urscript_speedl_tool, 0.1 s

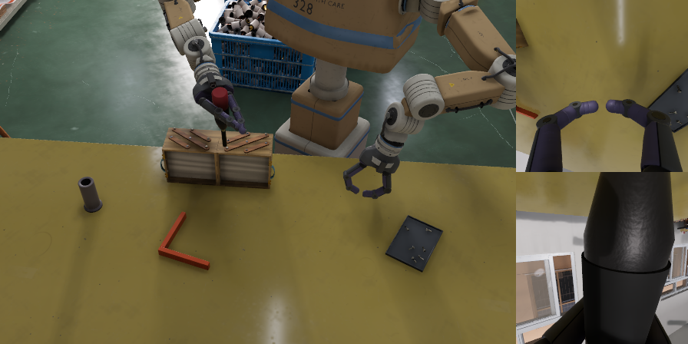R -59 707 857, 31 20 -93, 95 -9 30, 0, tips 0 24 143, 0 31 158. L 263 923 866, -29 95 -9, 95 28 -14, 9, tips 0 13 130, 0 -13 130. Base. Camera 1781, 1 70 71, 100 -1 0

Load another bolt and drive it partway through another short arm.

speedl(in_tool([-0.099, 0.062, 0.090, 0.07, -0.37, -0.21]), a=5) # right
rq_move(255) # right
set_thumb([0.000, 0.000, 0.020]) # right
set_index([0.000, 0.000, 0.000]) # right
speedl(in_tool([-0.095, 0.204, 0.025, -0.35, 0.06, -0.64]), a=5) # left
rq_move(236) # left
set_thumb([0.000, 0.000, 0.000]) # left
set_index([0.000, 0.000, 0.000]) # left
set_base([0.000, 0.000, 0.00])
